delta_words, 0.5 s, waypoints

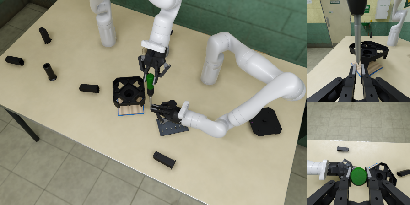R -8 863 642, -20 86 -46, -92 0 40, 31. L 15 1089 629, -88 21 42, 43 1 90, 10. Camera 1987, 0 85 52, 100 -1 0

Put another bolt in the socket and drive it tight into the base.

R left 15 up 15 away 28 ccw 3 close 31 L left 1 up 10 away 8 cw 5
